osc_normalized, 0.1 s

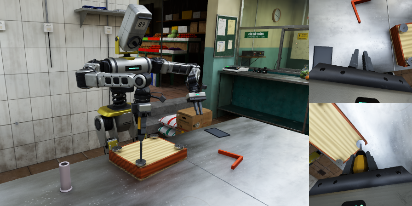R 559 -267 223, 0 0 -100, 91 -42 0, 33. L 438 247 175, 47 -17 -87, -34 -94 0, 14. Base. Camera 1338 -854 587, -74 62 -25, 64 77 2

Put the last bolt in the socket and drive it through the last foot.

[0.000, 0.000, 0.000, 0.000, 0.000, 0.000, 1.00, 0.000, 0.000, 0.000, 0.000, 0.000, 0.000, 0.75, 0.000, 0.000, 0.000]
